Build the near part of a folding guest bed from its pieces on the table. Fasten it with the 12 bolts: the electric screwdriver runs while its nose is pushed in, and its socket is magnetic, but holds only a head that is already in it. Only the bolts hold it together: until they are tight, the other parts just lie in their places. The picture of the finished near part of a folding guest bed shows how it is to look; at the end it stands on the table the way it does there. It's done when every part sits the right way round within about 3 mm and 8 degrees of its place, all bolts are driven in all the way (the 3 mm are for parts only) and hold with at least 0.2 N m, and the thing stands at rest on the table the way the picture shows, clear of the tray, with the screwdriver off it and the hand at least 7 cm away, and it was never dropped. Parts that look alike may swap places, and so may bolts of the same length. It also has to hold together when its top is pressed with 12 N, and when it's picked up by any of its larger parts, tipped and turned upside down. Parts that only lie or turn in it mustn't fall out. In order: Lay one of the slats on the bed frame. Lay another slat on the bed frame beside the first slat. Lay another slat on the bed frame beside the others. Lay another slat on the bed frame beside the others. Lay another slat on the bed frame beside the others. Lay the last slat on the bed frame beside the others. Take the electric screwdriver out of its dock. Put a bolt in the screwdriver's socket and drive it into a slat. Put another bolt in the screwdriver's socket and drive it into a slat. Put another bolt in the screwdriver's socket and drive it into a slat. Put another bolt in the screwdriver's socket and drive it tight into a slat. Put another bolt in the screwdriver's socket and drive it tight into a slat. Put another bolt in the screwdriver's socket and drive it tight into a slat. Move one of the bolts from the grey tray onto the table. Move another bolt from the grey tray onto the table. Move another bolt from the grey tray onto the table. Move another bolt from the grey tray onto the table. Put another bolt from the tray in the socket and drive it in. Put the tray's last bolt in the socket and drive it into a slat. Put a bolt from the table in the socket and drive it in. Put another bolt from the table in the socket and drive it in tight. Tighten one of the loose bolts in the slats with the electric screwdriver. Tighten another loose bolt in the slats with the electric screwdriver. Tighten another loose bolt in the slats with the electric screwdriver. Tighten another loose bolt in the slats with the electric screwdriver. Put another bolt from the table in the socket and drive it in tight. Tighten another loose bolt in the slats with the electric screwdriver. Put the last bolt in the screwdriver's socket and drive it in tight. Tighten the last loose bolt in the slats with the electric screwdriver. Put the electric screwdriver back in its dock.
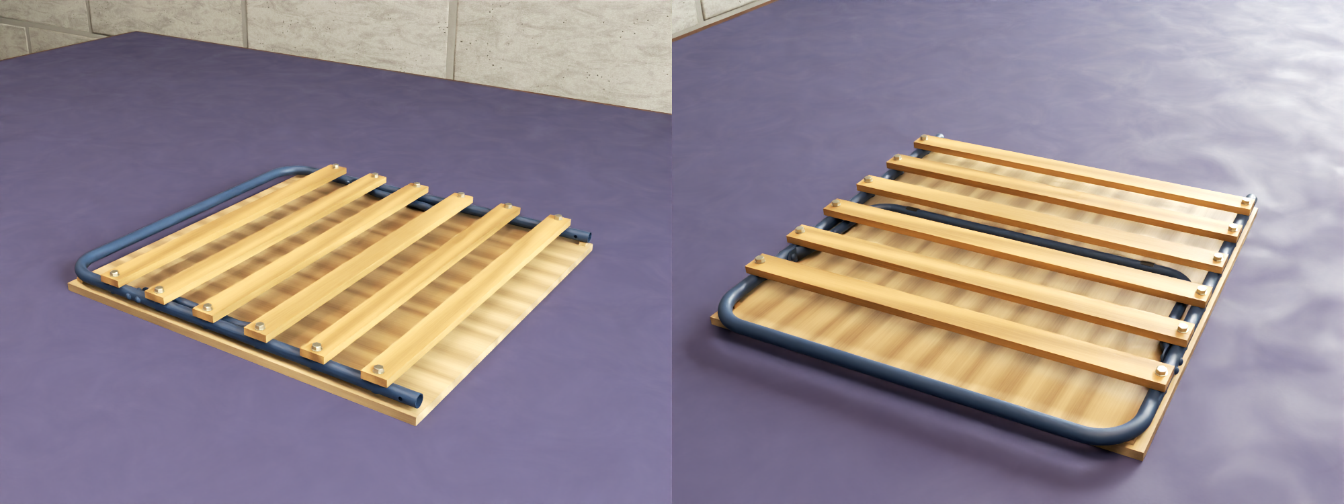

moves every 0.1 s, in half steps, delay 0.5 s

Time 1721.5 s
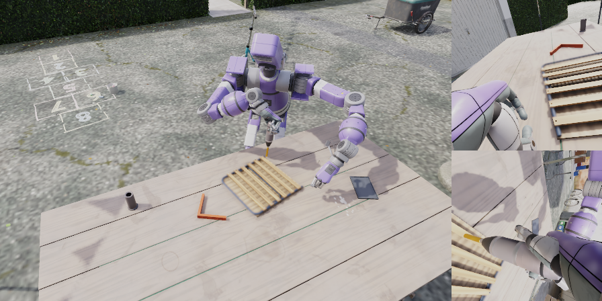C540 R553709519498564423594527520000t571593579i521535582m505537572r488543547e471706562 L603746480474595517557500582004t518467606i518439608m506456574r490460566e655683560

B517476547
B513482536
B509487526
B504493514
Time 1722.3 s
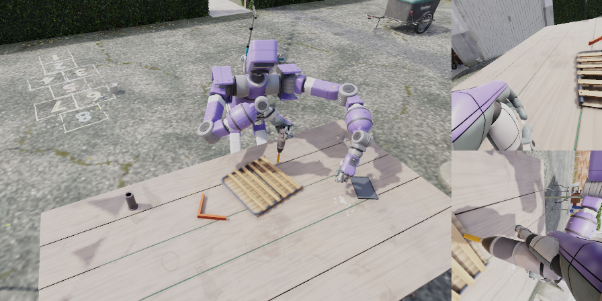C540 R569709509523564427583527549000t571593579i521535582m505537572r488543547e477706526 L629747488470595508527500596004t518467606i518439608m506456574r490460566e653683579

B500479534
B500474541
B500470547
B500467553
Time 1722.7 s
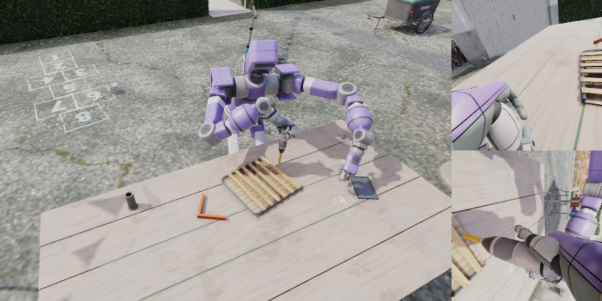C540 R571709509525564427581527552000t571593579i521535582m505537572r488543547e478707523 L632747490469595507525500597004t518467606i518439608m506456574r490460566e652683582

B501465557
B501464558
B501463560
B500463560
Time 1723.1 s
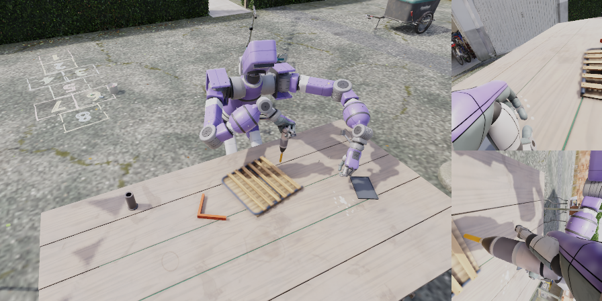C540 R574709512533564430576527560000t571593579i521535582m505537572r488543547e480707516 L636747500469595504514500599004t518467606i518439608m506456574r490460566e647683595

B500464559
B500465557
B501467554
B500470549
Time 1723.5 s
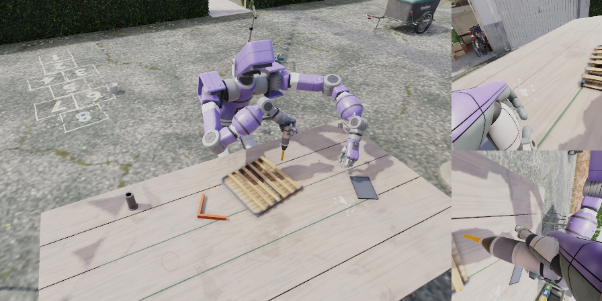C540 R578709517544564437564527572000t571593579i521535582m505537572r488543547e485706505 L642747516469595499497500600004t518467606i518439608m506456574r490460566e636683612

B500474541
B500478535
B500484527
B500489520
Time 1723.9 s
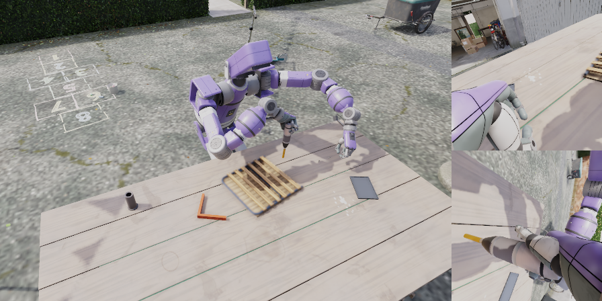C540 R582709524554564445551527582000t571593579i521535582m505537572r488543547e492706496 L644747533469595493480500598004t518467606i518439608m506456574r490460566e622683626

B500494510
hold
hold
hold
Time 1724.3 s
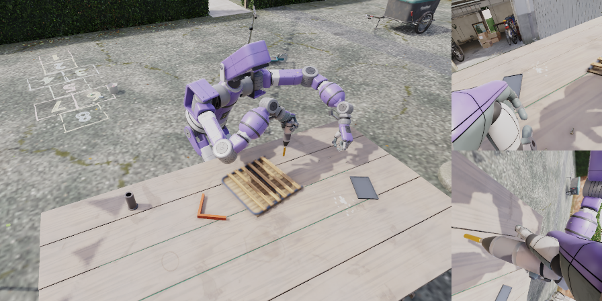C540 R583709528560564452541527587000t571593579i521535582m505537572r488543547e497706491 L644746545470595490469500595004t518467606i518439608m506456574r490460566e613683634

hold
hold
hold
hold
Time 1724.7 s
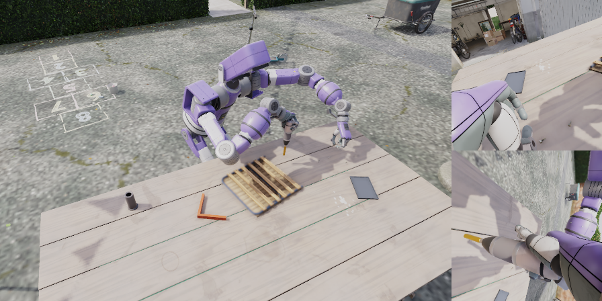C540 R584709529562564454539527588000t571593579i521535582m505537572r488543547e498707490 L644746548471595489466500594004t518467606i518439608m506456574r490460566e611683635

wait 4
L501508502
L504520503
L504532503
L504540503
L504542503
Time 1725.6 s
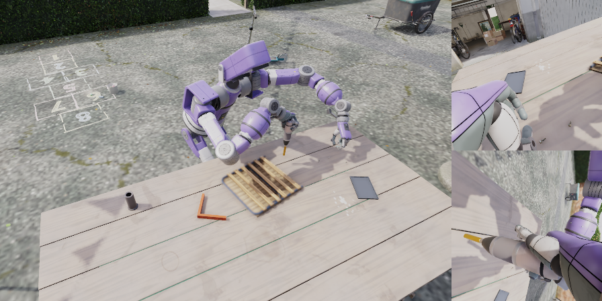C540 R584709529562564454539527588000t571593579i521535582m505537572r488543547e498707490 L644746548471595489466500594004t518467606i518439608m506456574r490460566e611683635

L504538503
L503526501499498498500
L501512502
hold
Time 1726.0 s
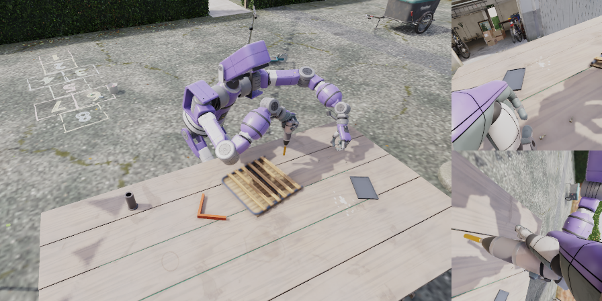C540 R584709529562564454539527588000t571593579i521535582m505537572r488543547e498707490 L645752548471595489466500594004t518467606i518439608m506456574r490460566e611686634

hold
hold
hold
hold
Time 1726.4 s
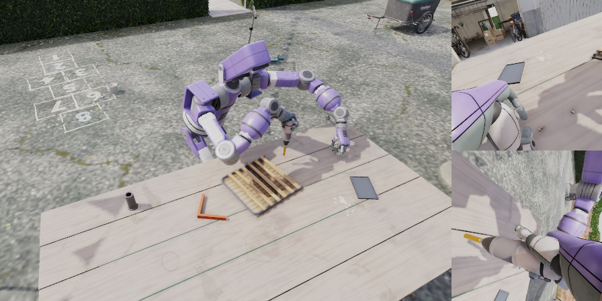C540 R584709529562564454539527588000t571593579i521535582m505537572r488543547e498707490 L646758548471595489466501594004t518467606i518439608m506456574r490460566e611689633

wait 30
L497504499
L489510496
L481516493
L479518492
L480520492500502500500
L487520495
L492518497
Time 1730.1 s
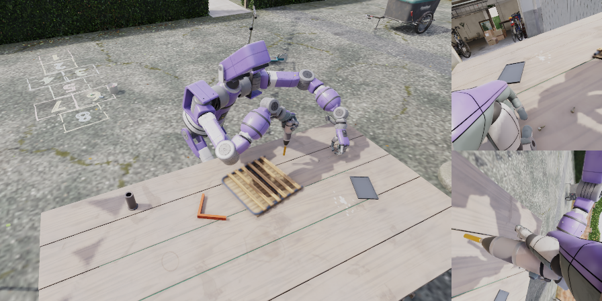C540 R584709529562564454539527588000t571593579i521535582m505537572r488543547e498707490 L645759548471595489465501594004t518467606i518439608m506456574r490460566e611689633

L495514498
L497510499
hold
hold
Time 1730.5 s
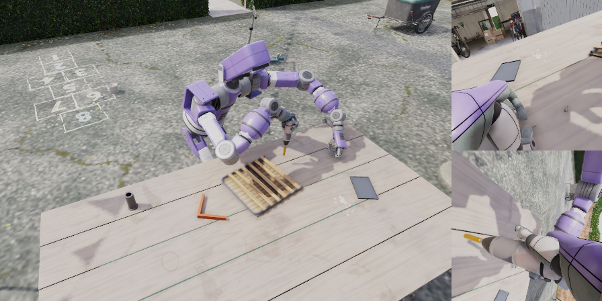C540 R584709529562564454539527588000t571593579i521535582m505537572r488543547e498707490 L641763547471595489466501594004t518467606i518439608m506456574r490460566e611691633

hold
hold
hold
L500500500
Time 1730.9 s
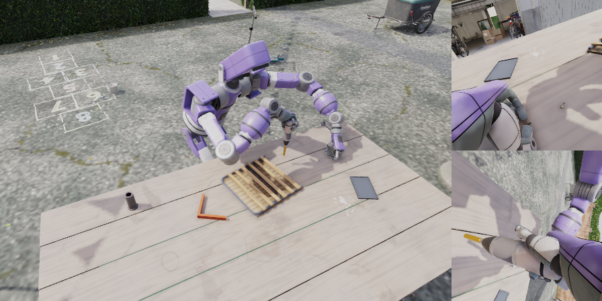C540 R584709529562564454539527588000t571593579i521535582m505537572r488543547e498707490 L640766547471595489466501594004t518467606i518439608m506456574r490460566e611692633

L500502500
hold
L500502500
L500502500
L500504500
hold
L500502500
L498504501
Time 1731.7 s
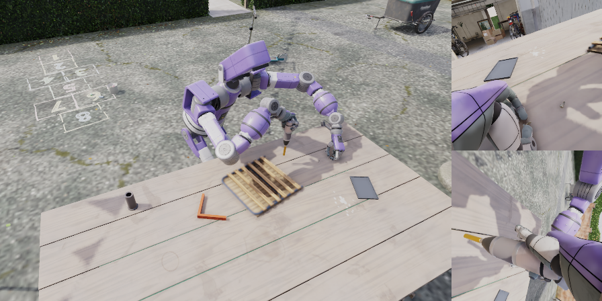C540 R584709529562564454539527588000t571593579i521535582m505537572r488543547e498707490 L641766546471595489466501594004t518467606i518439608m506456574r490460566e611692633

hold
L500500500
Li500499500
hold
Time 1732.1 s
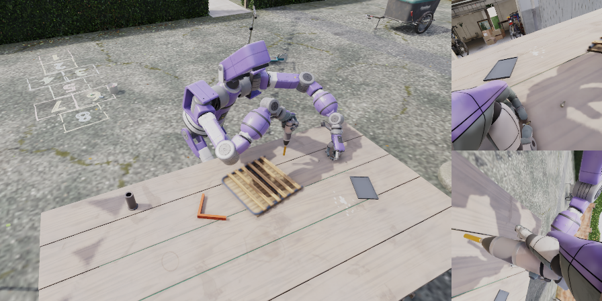C540 R584709529562564454539527588000t571593579i521535582m505537572r488543547e498707490 L641767546471595489466501594004t518467606i518439608m506456574r490460566e611692632

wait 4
L499502503
L499504503i500501500
L500506500t500499500
Lt500497499i500504498m500500499r500499498
Lt500495498i501505498m500500497r500500497
Lr500500497
Lt500496499m500500497r500500497
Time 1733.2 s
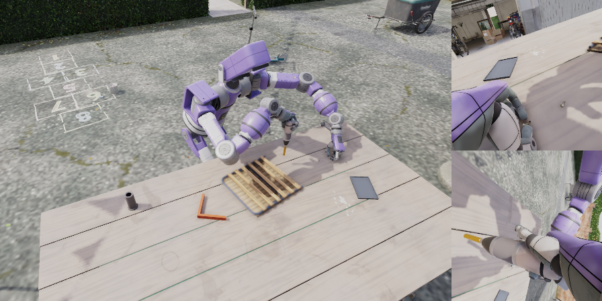C540 R584709529562564454539527588000t571593579i521535582m505537572r488543547e498707490 L641767546471595489466501594005t518467606i518438608m506456574r490460566e611692632

Lm500500497r500500497
Lt500498500i500501500m500500497r500500497
Li500502500m500500497r500499497
Lt500498500m500500497r500499497
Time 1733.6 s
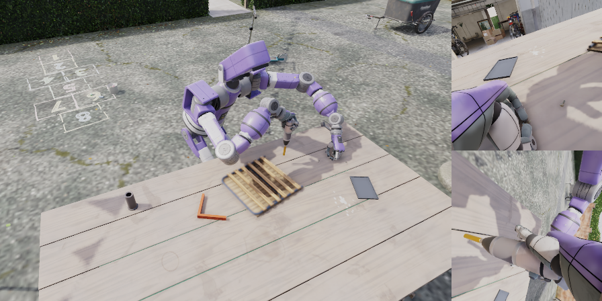C540 R584709530562564454539527588000t571593579i521535582m505537572r488543547e498707490 L641767547471595489466501594000t518464604i519443606m507456571r490460563e611693632

Li500502500m500500497
Lt500498500m500500497r500499498
Lt500498500i500502500
L499502503m500499498r500499499
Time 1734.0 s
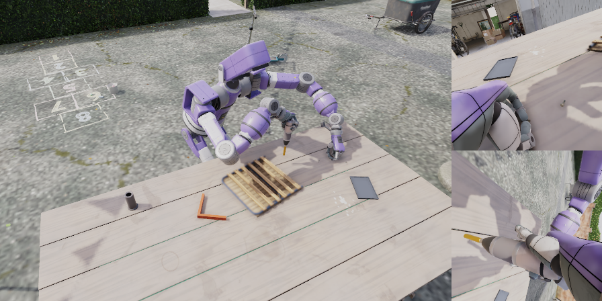C540 R584709529562564454539527588000t571593579i521535582m505537572r488543547e498707490 L641767546471595489466501594000t518461604i519444606m507456568r490459559e611693632

Lt500498500r500499499
Li500503499m500499499
hold
Lt499498499
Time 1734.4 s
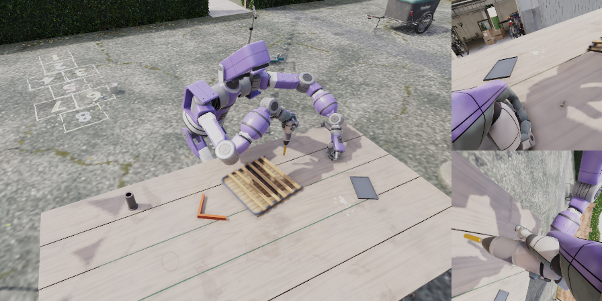C540 R584709529562564454539527588000t571593579i521535582m505537572r488543547e498707490 L641767546471595489466501594000t518460604i519445606m507456564r490458557e611693632

Li500502500
L500496500t499499500m500500501
L500490500i500501500m500500502r500500501
L500484500i500502500r500501502
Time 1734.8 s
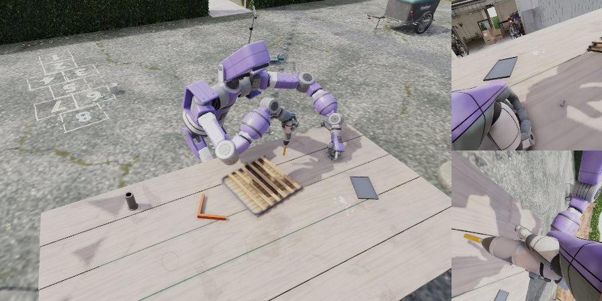C540 R584709529562564454539527588000t571593579i521535582m505537572r488543547e498707490 L641767546471595489466501594000t519459605i519446606m507455563r490457556e611693632

L500476500m500501502
L500466500m500501502r500501502
L500466500
L500476500m500500502r500500502
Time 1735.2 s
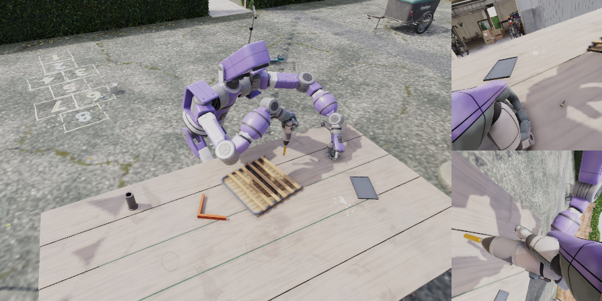C540 R584709529562564454539527588000t571593579i521535582m505537572r488543547e498707490 L641766546471595489466501594000t518460605i519446607m507455563r490457556e611692633

hold
hold
hold
L500500500
